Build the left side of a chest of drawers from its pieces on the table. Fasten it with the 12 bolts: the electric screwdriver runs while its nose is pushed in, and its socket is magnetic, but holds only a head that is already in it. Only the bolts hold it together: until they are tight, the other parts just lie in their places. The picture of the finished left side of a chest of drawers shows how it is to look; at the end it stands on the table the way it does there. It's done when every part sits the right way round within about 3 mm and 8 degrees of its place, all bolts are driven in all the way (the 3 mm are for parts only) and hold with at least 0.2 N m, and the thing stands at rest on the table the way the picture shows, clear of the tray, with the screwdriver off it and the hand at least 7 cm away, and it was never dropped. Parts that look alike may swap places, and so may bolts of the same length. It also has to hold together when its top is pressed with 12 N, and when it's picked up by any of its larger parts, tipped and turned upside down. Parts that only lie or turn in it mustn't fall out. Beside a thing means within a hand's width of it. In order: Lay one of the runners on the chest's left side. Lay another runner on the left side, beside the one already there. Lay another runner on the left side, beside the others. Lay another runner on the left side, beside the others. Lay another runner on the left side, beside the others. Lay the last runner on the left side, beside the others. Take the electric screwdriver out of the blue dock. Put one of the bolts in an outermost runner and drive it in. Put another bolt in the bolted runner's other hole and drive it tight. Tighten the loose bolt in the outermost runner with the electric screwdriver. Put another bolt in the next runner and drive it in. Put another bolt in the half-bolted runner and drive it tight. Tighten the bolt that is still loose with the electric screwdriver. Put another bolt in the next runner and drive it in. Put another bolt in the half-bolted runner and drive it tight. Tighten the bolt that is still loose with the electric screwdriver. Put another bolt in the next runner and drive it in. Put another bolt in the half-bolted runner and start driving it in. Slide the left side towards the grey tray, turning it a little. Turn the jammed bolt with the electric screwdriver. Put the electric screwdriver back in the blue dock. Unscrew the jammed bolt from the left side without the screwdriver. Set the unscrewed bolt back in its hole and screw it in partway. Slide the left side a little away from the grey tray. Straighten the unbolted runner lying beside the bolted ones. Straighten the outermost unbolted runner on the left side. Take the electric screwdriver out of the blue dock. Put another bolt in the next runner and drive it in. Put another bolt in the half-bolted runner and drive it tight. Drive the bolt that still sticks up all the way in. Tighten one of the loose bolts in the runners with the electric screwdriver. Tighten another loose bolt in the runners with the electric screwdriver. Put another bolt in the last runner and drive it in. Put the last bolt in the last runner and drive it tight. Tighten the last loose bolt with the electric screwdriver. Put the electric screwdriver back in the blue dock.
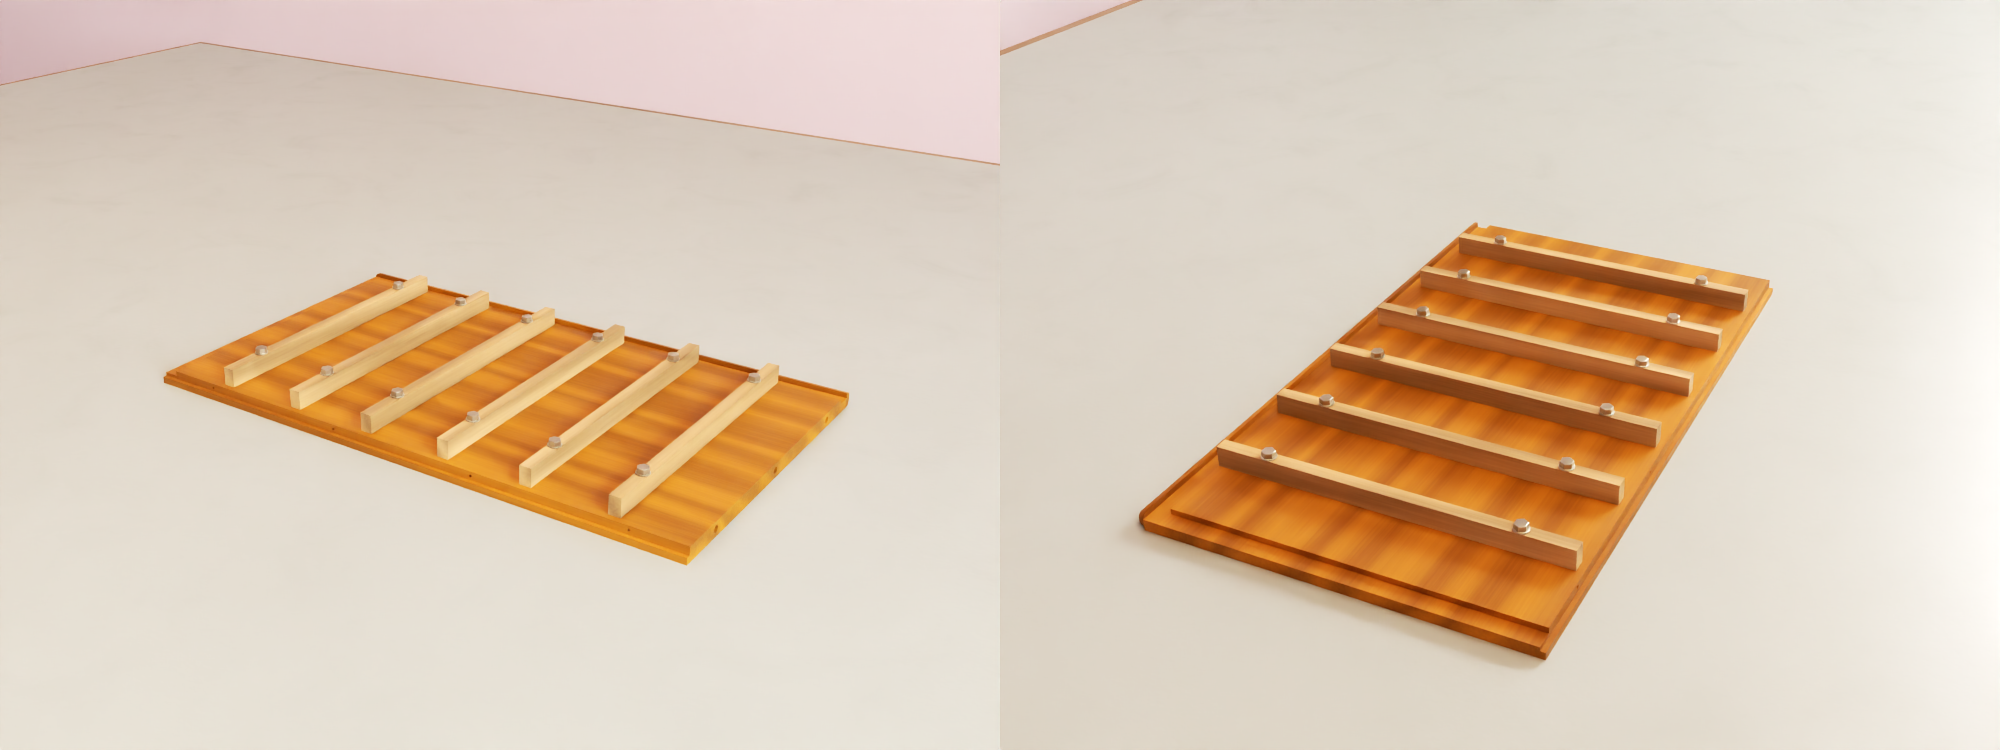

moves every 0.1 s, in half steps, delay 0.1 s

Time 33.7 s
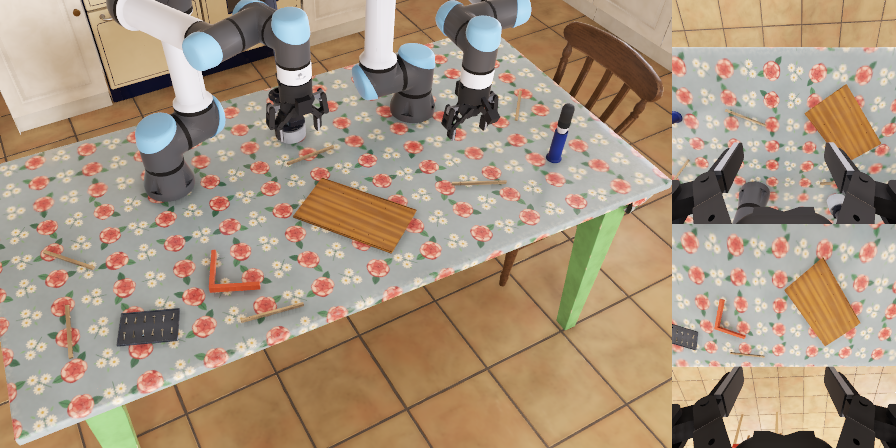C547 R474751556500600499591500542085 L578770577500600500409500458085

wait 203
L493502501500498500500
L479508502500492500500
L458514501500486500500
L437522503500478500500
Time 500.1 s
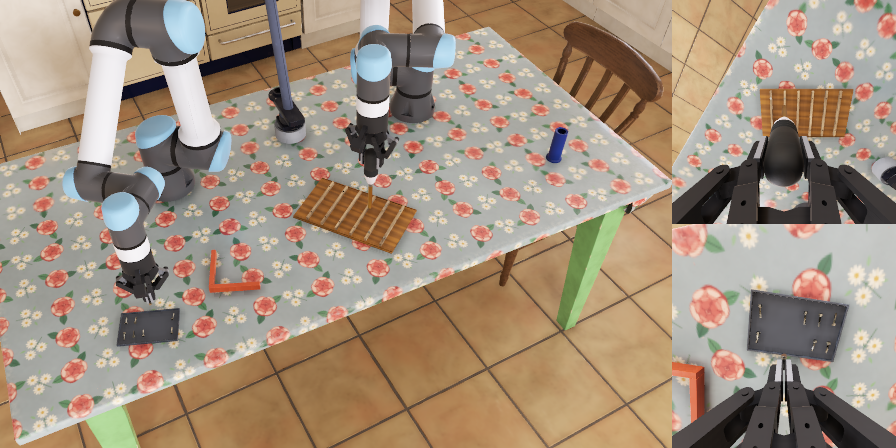C547 R381826496502600492404500473002 L517777561501600499411501546036

R566434523482456490500
R568436524481454487500
R566438523481452487500
R569444526483450484500
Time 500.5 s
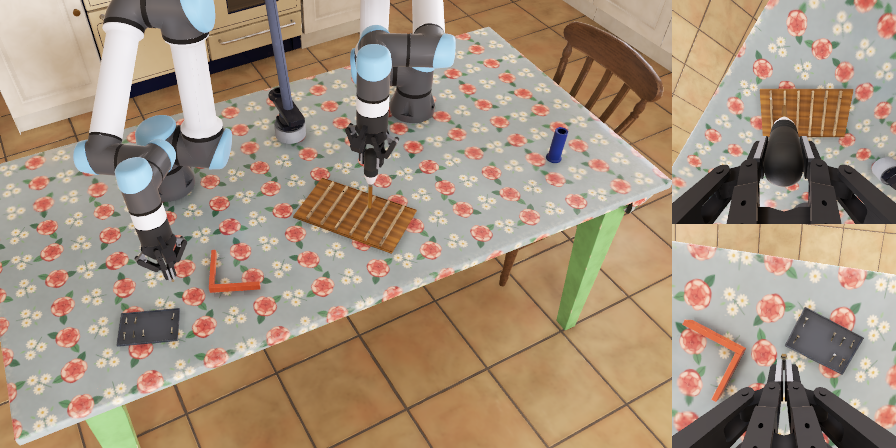C547 R396811502513597480418499442002 L517777561501600499411501546036

R573454528485450480500
R576464527485448478500
R577472528486446476500
R580482531489446475500
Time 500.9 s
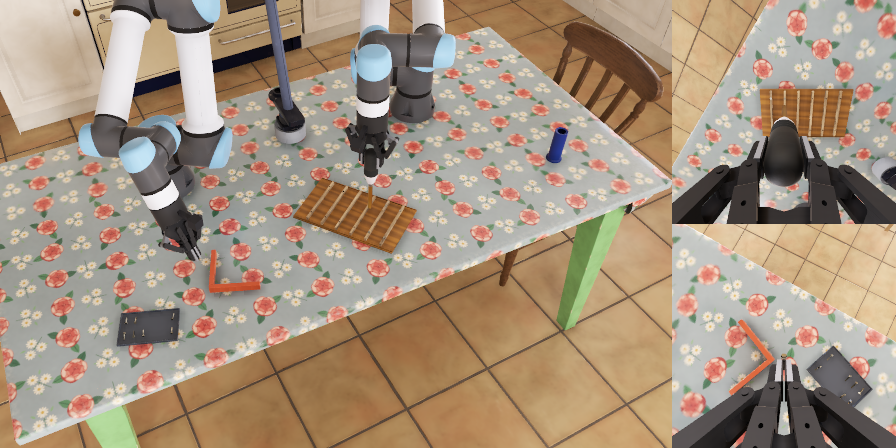C547 R412802508534591478447499415002 L517777561501600499411501546036

R580490531492446474500
R580496531494444473500
R578498532497446472500
R578498530499446471500
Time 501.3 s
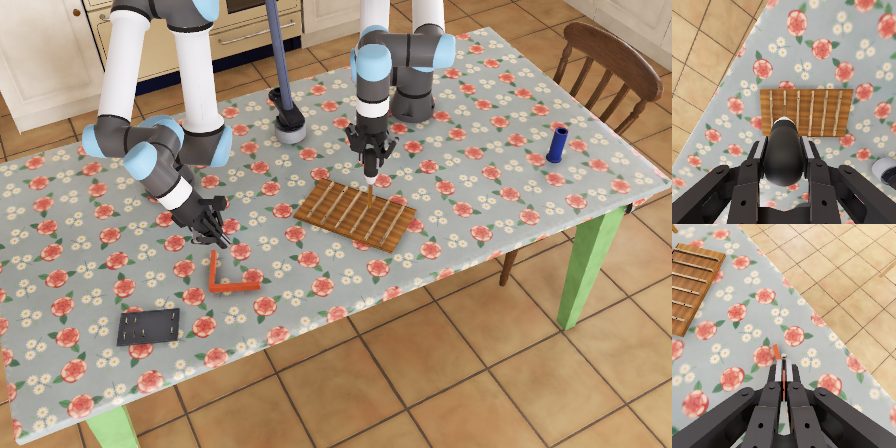C547 R430799515556582491485499401002 L517777561501600499411501546036

R579498530502444470500
R580500533506444472500
R579500535508444473500
R576500536509444474500
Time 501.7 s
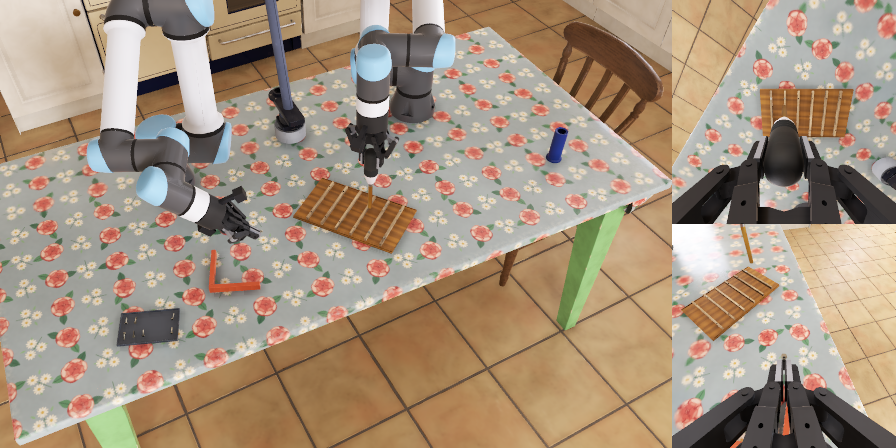C547 R447799522569570518526500403002 L517777561501600499411501546036

R576500536514444473500
R577502534517446477500
R575506533518446479500
R575512533520446480500
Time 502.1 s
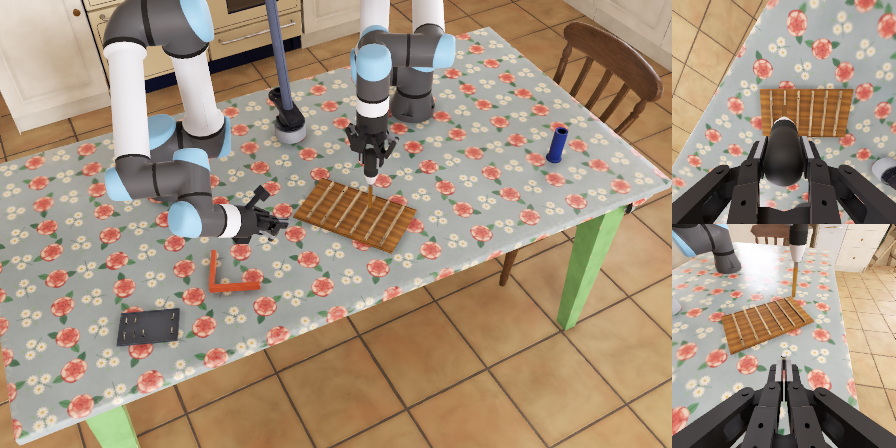C547 R464799530566555552562499422002 L517777561501600499411501546036

R575520533521448481500
R574532530522448484500
R572540530524450486500 L497498501500498500500
R571550531526450490500 L489498506500492500500
